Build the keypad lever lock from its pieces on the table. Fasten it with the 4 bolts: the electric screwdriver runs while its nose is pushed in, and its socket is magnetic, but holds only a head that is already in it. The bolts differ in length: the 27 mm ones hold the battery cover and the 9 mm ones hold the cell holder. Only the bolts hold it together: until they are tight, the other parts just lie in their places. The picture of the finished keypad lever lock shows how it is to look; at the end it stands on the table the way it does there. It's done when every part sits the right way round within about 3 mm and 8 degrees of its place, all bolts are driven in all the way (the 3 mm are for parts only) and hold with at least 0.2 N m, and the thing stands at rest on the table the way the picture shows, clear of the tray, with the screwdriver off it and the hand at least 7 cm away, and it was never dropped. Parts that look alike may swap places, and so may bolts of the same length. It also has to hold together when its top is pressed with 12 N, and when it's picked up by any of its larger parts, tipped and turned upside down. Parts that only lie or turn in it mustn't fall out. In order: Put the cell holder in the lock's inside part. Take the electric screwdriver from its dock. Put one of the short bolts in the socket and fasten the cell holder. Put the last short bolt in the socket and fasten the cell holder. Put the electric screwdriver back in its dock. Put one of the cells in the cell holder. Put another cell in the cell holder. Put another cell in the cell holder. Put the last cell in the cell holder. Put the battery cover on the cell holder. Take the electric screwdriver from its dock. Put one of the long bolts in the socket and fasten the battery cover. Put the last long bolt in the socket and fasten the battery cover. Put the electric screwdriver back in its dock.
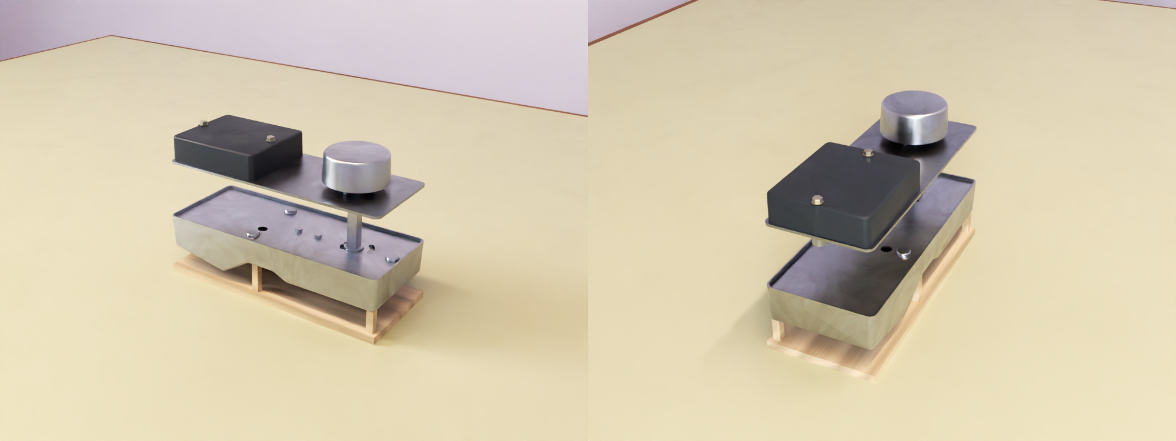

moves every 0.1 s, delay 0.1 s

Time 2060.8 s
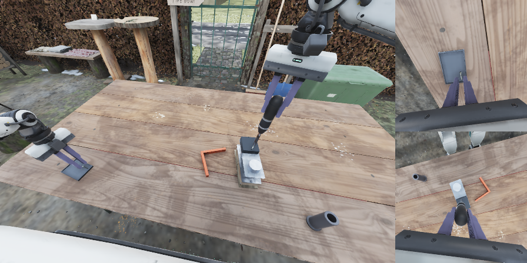C547 R553572335501600499417501555033e600521277 L364643329520598493534500594014e365550265 E509547

hold
hold
hold
hold
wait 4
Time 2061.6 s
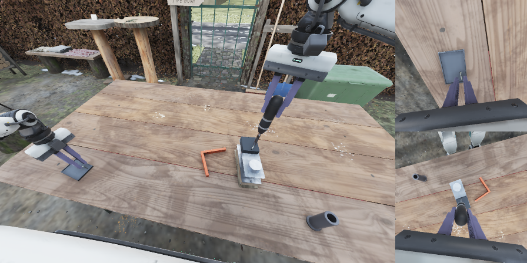C547 R553572335501600499417501555033e600521277 L364643329520598493534500594014e365550265 E509547

hold
hold
hold
hold
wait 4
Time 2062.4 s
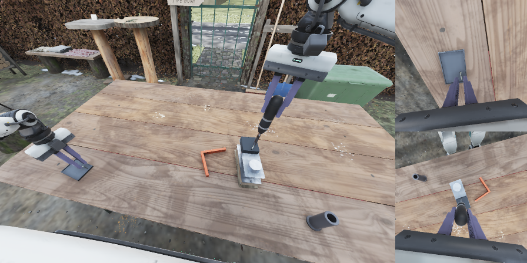C547 R553572335501600499417501555033e600521277 L364643329520598493534500594014e365550265 E509547

hold
hold
hold
hold
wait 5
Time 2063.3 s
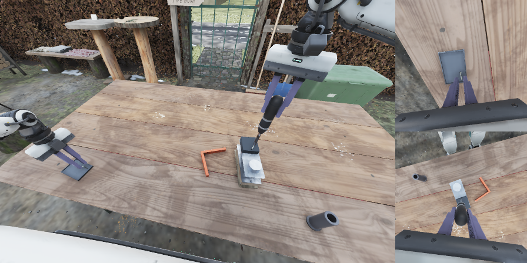C547 R553572335501600499417501555033e600521277 L364643329520598493534500594014e365550265 E509547

hold
hold
hold
hold
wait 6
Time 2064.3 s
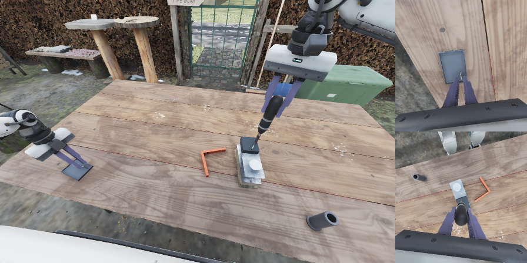C547 R553572335501600499417501555033e600521277 L364643329520598493534500594014e365550265 E509547

hold
hold
hold
hold
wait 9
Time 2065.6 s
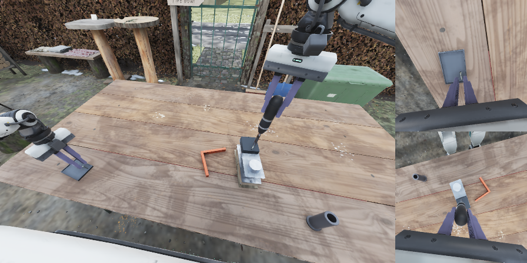C547 R553572335501600499417501555033e600521277 L364643329520598493534500594014e365550265 E509547

hold
hold
hold
hold
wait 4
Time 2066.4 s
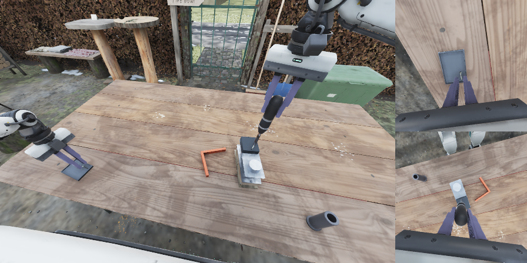C547 R553572335501600499417501555033e600521277 L364643329520598493534500594014e365550265 E509547

hold
hold
hold
hold
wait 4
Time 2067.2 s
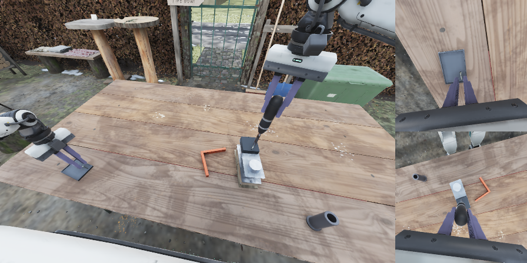C547 R553572335501600499417501555033e600521277 L364643329520598493534500594014e365550265 E509547

hold
hold
hold
hold
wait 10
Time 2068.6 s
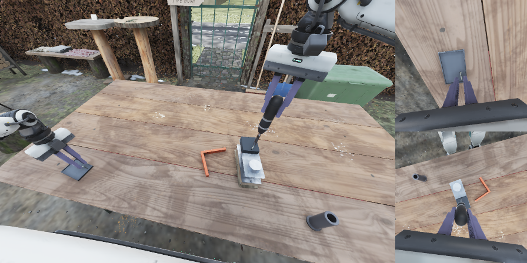C547 R553572335501600499417501555033e600521277 L364643329520598493534500594014e365550265 E509547

hold
hold
hold
hold
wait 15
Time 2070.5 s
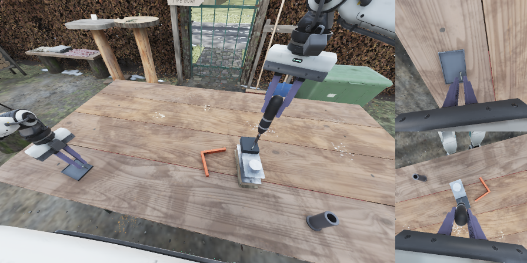C547 R553572335501600499417501555033e600521277 L364643329520598493534500594014e365550265 E509547

hold
hold
hold
hold
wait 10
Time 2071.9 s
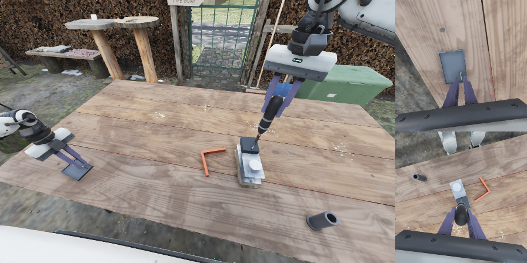C547 R553572335501600499417501555033e600521277 L364643329520598493534500594014e365550265 E509547

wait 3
R499499500
hold
R498500500
R498501500
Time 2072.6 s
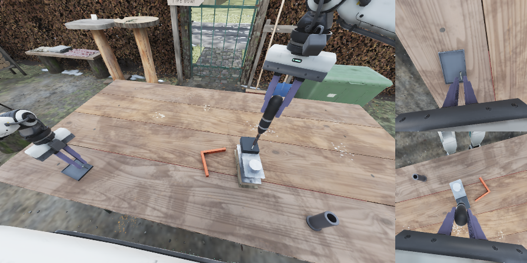C547 R552572335501600499417501555033e600521277 L364643329520598493534500594014e365550265 E509547

R499501500
R500501500
R500501500
R500501500
